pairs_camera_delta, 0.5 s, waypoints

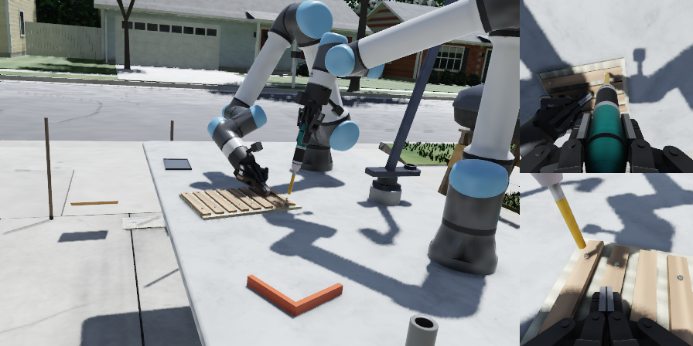R 11 45 1375, 55 71 -45, -73 14 -67, 0. L 131 -111 1313, -29 95 15, 31 24 -92, 29. Camera 443, 7 -96 -26

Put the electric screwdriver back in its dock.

R: position x=+0 y=+5 z=+1 rotation rx=+0.6 ry=-0.1 rz=+0.4 | L: position x=-5 y=+6 z=+4 rotation rx=-0.2 ry=-0.1 rz=+0.4 grip=-10
